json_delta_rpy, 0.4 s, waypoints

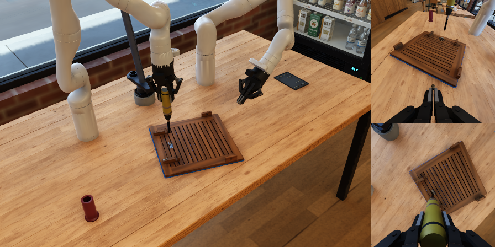R 356 -112 1010, 0 2 -100, 79 61 1, 33. L 400 244 862, -2 -76 -65, -99 -7 10, 2. Camera 1337 -752 1770, -64 47 -61, 62 79 -4

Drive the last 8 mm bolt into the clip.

{"right": {"position": {"x": 0.0, "y": 0.0, "z": 1.0}, "grip": 0.27}, "left": {"position": {"x": 0.8, "y": -17.7, "z": 8.7}, "rotation": {"roll": -1.3, "pitch": -4.6, "yaw": -3.8}, "grip": 0.00}}
